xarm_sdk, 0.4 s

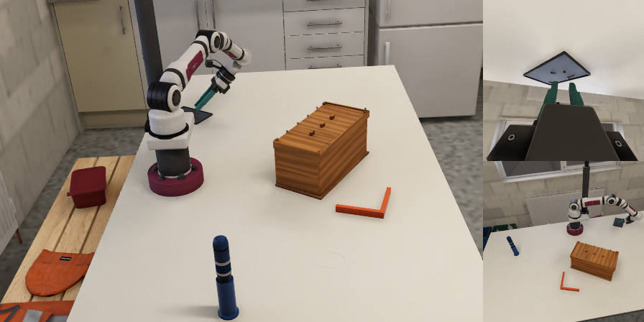R 19 464 47, -71 -15 -69, 20 -98 1, 22. Camera 363 -1603 975, -8 87 -49, 100 5 -8
arm.set_servo_cartesian([19.0, 463.8, 46.7, 179.0, 46.7, 10.9])
arm.set_gripper_position(236)

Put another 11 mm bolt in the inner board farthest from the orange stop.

arm.set_servo_cartesian([24.6, 463.9, 33.1, 180.1, 59.5, 11.2])
